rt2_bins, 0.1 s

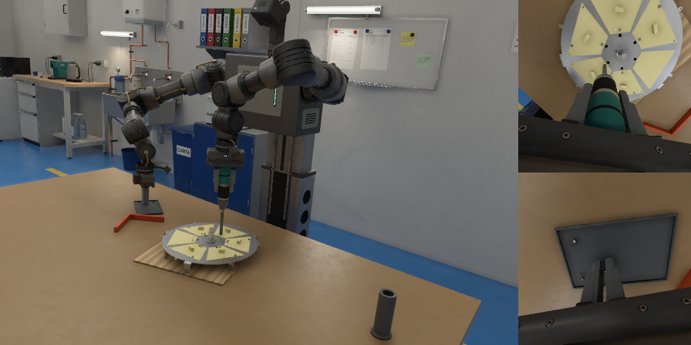R 400 -310 782, 0 -1 -100, 42 91 -1, 6. L 442 131 959, 1 0 -100, 71 -71 1, 36. Base. Camera 1362 953 1353, -77 -58 -26, -61 79 7

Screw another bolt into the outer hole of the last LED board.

0 128 128 126 128 128 128 209 128 128 128 128 128 128 255 128 128 128
